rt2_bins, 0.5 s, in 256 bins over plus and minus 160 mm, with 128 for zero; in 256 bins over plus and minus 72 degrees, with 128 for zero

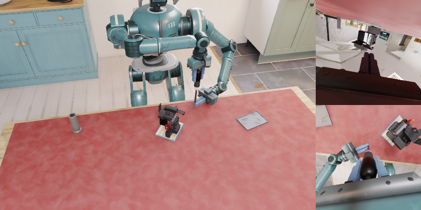R 357 150 264, 0 1 -100, 34 -94 -1, 34. L 352 158 83, 50 -86 -1, 86 50 0, 3. Base. Camera 1342 -214 1029, -73 12 -68, 17 99 -1

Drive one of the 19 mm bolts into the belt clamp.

0 128 128 131 128 128 128 255 128 128 128 128 128 128 230 128 128 128
